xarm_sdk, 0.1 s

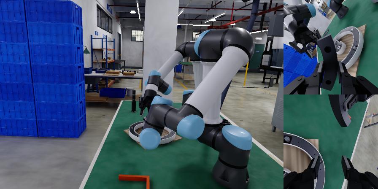R 446 115 181, 19 62 -76, 74 41 52, 46. L 410 276 173, -9 -97 -23, -56 24 -79, 27. Camera 462 1150 542, 1 -97 -23, -100 -2 3
right.set_servo_cartesian([445.5, 115.0, 181.4, 145.6, -22.2, 133.6])
right.set_gripper_position(457)
left.set_servo_cartesian([409.9, 275.6, 173.1, -106.4, -34.1, -175.8])
left.set_gripper_position(272)

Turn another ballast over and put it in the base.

right.set_servo_cartesian([417.4, 139.9, 214.0, 130.2, -27.0, 145.6])
left.set_servo_cartesian([408.9, 262.6, 188.9, -88.2, -33.3, -187.9])
left.set_gripper_position(175)
